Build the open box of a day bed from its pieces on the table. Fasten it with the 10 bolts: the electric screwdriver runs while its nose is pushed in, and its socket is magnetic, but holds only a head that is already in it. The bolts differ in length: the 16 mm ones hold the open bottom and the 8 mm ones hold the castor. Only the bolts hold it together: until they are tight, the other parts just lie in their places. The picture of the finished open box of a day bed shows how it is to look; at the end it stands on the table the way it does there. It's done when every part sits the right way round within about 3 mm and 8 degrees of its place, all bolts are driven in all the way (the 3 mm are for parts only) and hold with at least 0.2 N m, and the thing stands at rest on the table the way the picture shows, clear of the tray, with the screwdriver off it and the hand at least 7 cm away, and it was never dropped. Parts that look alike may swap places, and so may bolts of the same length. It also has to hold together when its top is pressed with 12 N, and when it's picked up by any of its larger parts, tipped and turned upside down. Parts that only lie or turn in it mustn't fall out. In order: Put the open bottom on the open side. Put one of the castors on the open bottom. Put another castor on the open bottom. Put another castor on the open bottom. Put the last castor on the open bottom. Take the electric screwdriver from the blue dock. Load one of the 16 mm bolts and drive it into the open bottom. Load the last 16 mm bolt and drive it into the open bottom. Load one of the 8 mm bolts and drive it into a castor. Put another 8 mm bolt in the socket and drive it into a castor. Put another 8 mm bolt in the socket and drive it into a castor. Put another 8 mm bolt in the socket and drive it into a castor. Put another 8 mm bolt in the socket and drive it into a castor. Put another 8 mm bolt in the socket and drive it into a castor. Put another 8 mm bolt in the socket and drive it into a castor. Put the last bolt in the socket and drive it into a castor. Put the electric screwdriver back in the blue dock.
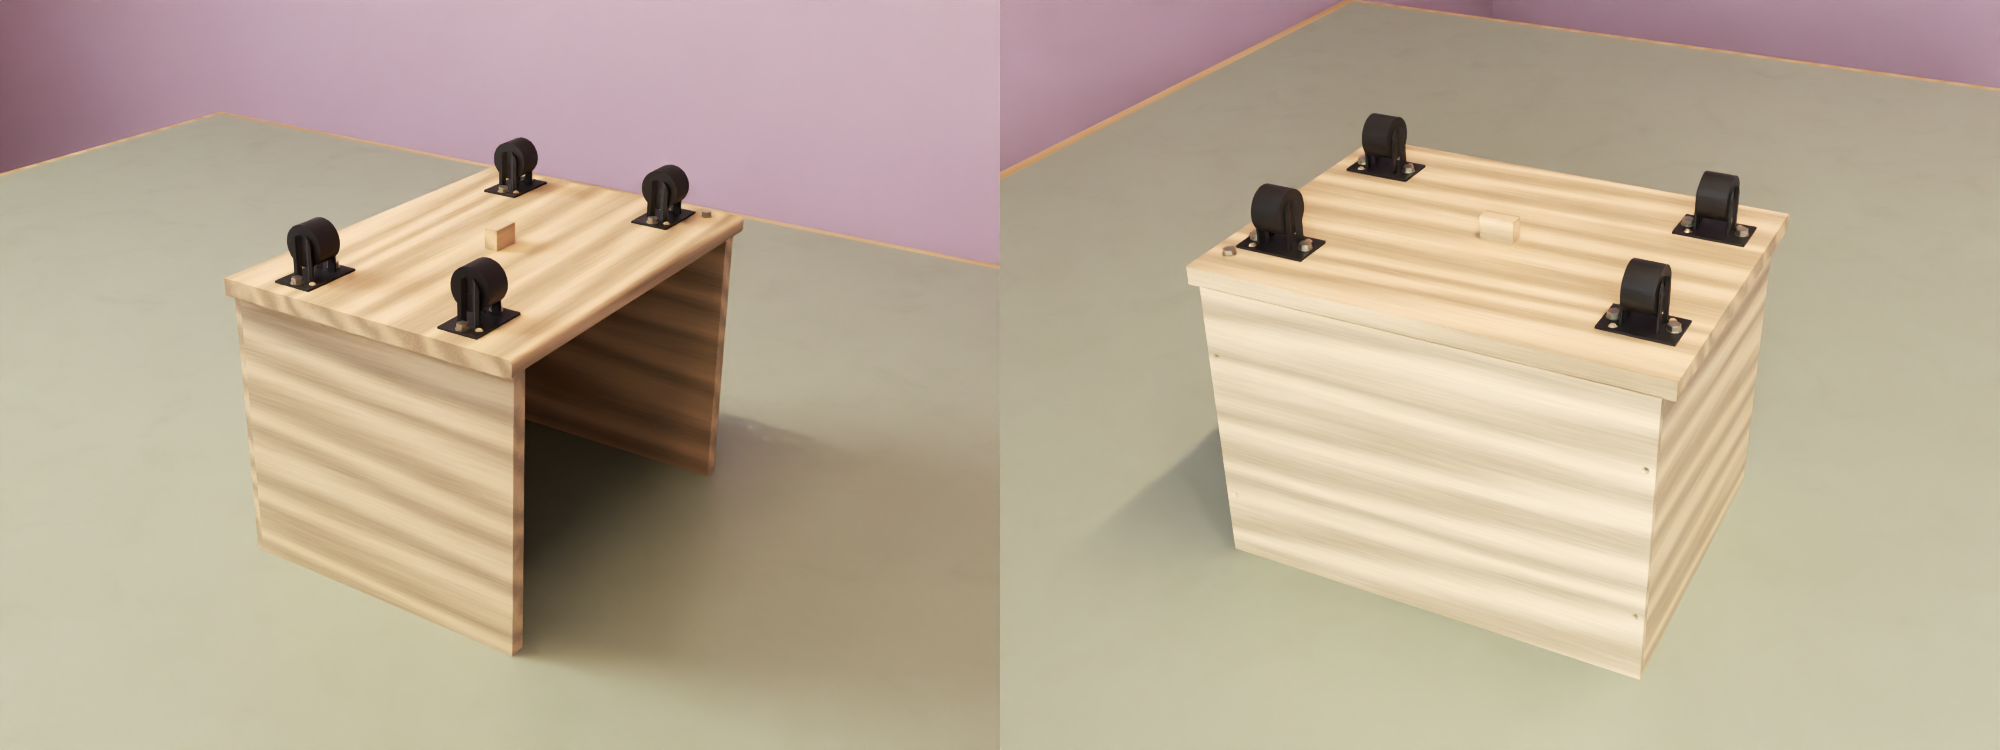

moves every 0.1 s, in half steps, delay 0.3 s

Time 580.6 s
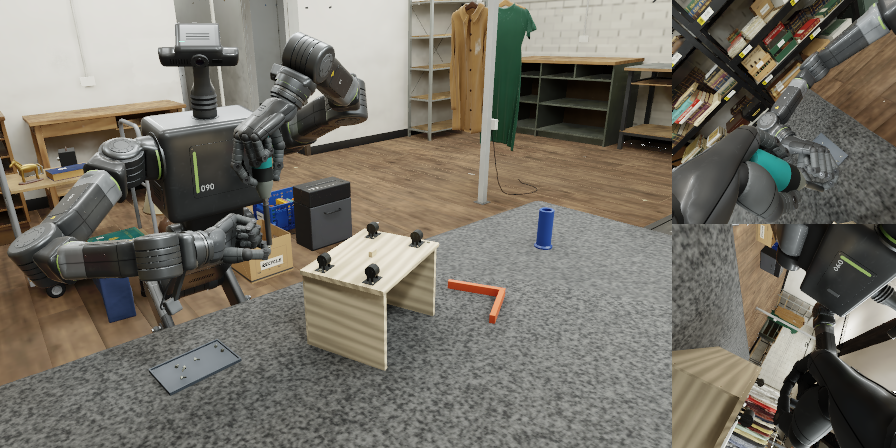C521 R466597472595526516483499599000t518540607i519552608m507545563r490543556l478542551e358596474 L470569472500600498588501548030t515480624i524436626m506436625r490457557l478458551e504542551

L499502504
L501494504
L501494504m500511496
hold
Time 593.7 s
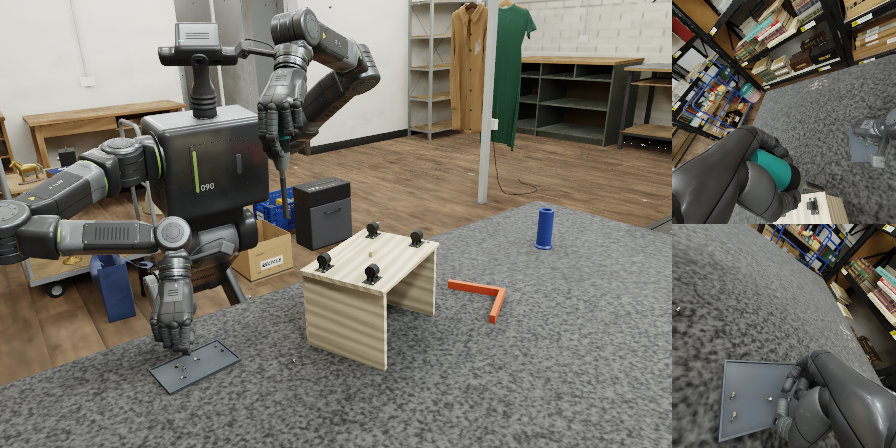C521 R420645463504600504512503401002t518535607i518559608m506543574r490540566l479539559e341585475 L477558482502600498526501597030t515480624i523436626m507436625r490457556l478458551e511526568

hold
hold
Li499514496
hold
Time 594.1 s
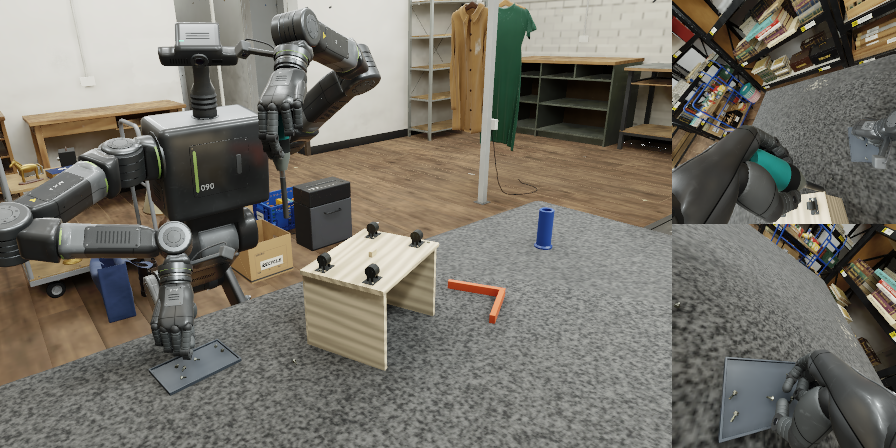C521 R420646463504600503512502401002t518535607i518559608m506543574r490540566l479539559e342585476 L477558482502600498526501597030t515480624i523436626m507436625r490457556l478458551e511526568

hold
Lt501473492
hold
hold
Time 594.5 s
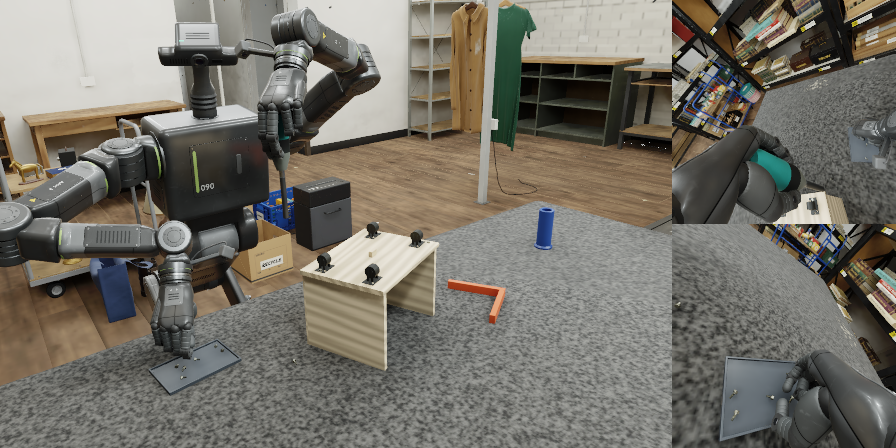C521 R420646463504600503512502401002t518535607i518559608m506543574r490540566l479539559e341585476 L477558482502600498526501597029t515480624i524436626m507436625r490457556l478458551e511526568

hold
Li497514495
hold
hold
Lt502473492
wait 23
Lt503473492
hold
hold
hold
hold
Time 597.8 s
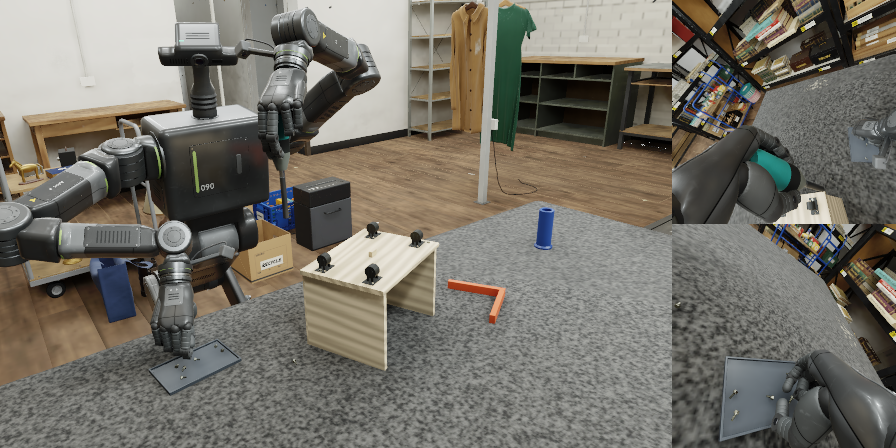C521 R420646463504600503512502401002t518535607i518559608m506543574r490540566l479539559e341585476 L477558482502600498526501597029t515480624i524436626m507436625r490457556l478458551e511526568

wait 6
Lt502473492
hold
R504500501
R511508502
R515514503
R513518505
R509518504
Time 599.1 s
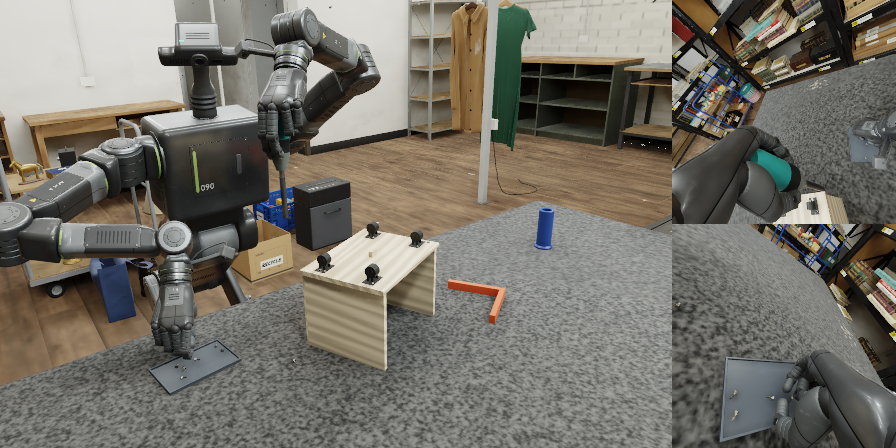C521 R421647463504600503512502401002t518535607i518559608m506543574r490540566l479539559e342585475 L477558482502600498526501597029t516480624i524436626m507436625r490457556l478458551e511526568

R505518503
R502512502
hold
hold
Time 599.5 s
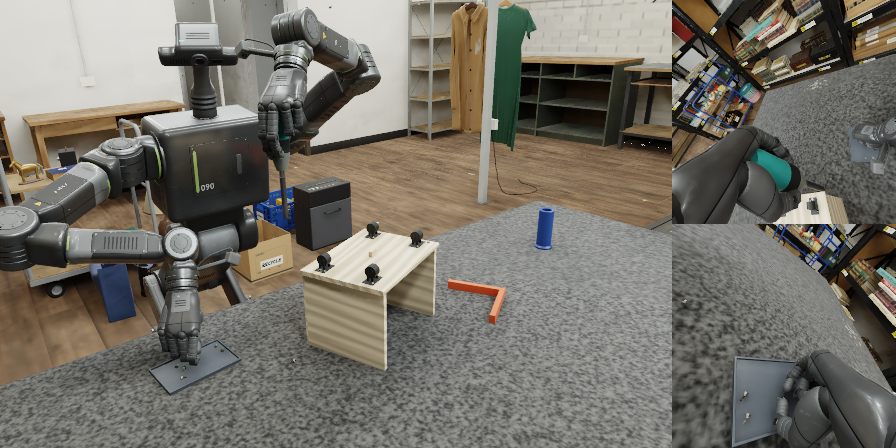C521 R423651463504600503512502401002t518535607i518559608m506543574r490540566l479539559e344588475 L477558482502600498526501597029t516480624i524436626m507436625r490457556l478458551e511526568

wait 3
R498498502
R499500504
Lt501474492
hold
Rt499504500i500495501
R500500502
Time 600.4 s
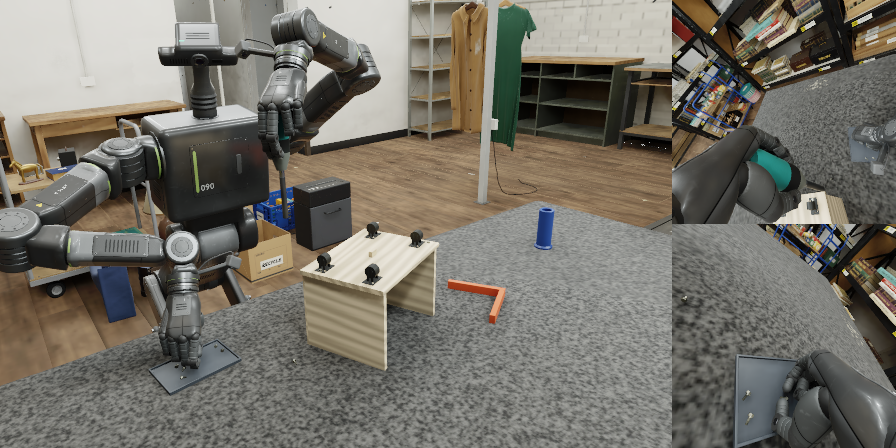C521 R423652463504600503512502401002t518535607i518559608m506543574r490540566l479539559e345588475 L477558482502600498526501597029t516480624i524436626m507436625r490457556l478458551e511526568

Rt500504500
Ri501495500
R499502504t500503500
Rt500503500
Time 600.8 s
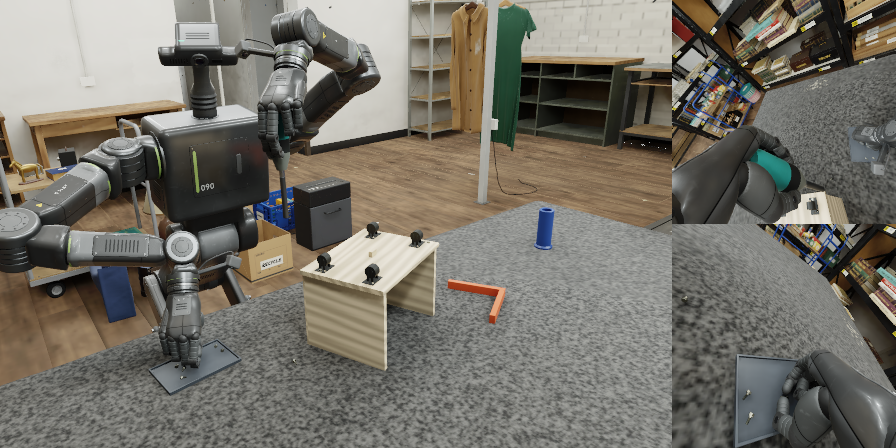C521 R423652463504600503512502401000t517538607i519556608m506543574r490540566l479539559e345588475 L477558482502600498526501597029t515480624i524436626m507436625r490457556l478458551e511526568

Rt500500499i500499499
Rt500502498i500497498m500500498r500500498l500500498e500512502 Lt502473493
Rm500500497r500500497
Rm500500497l500500497
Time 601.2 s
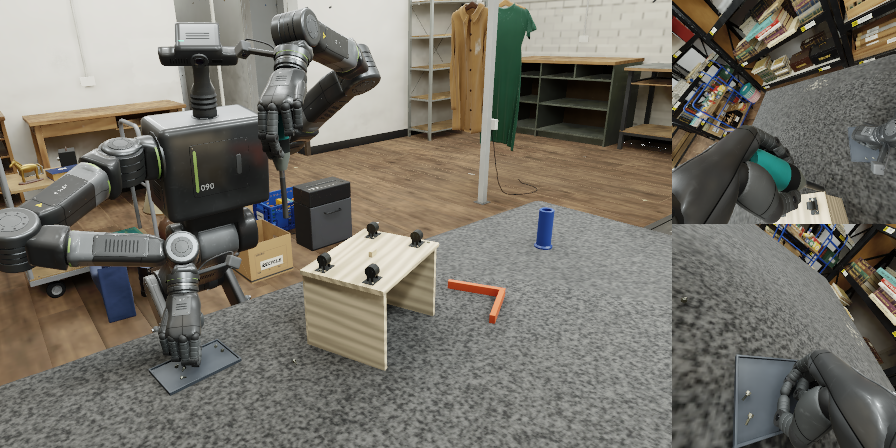C521 R423652463505600503512502401000t517540607i519553608m506543574r490540566l479539559e345588475 L477558482502600498526501597029t515480624i524436626m507436625r490457556l478458551e511526568

Rt501503499m500500497r500500497
Rm500500497r500500497l501501498
Rm500500497l501501498
Rm500500497r500501498l500501498
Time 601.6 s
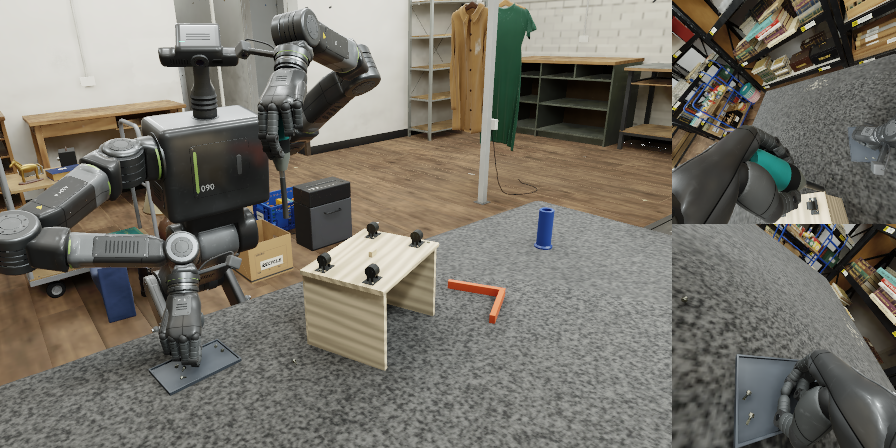C521 R423652463504600503512502401000t517540606i519553607m506543572r490540563l479539557e345590475 L477558482502600498526501597029t515480624i524436626m507436625r490457556l478458551e511526568

R498498502r500501498
R500494502m500501498l500500499
R501486504
R501478504
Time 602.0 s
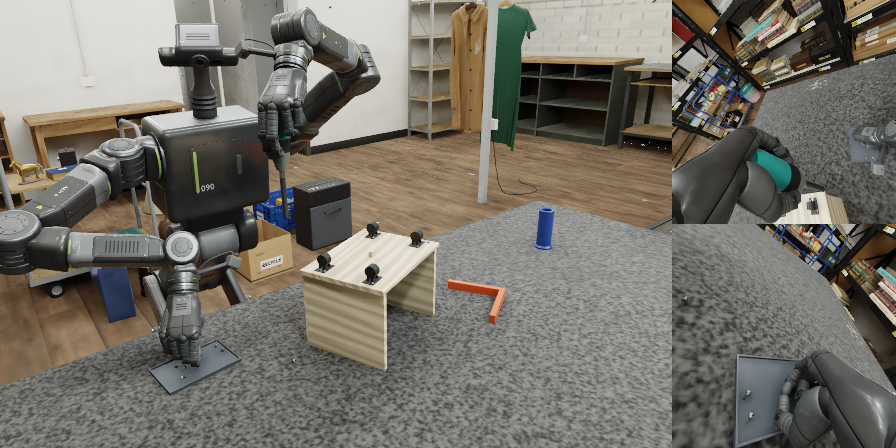C521 R423652463504600503512502401000t518540606i519553608m506543568r490541560l479541554e345590475 L477557482502600498526501597029t515480624i524436626m507436625r490457556l478458551e511526568

R501476504
hold
hold
hold
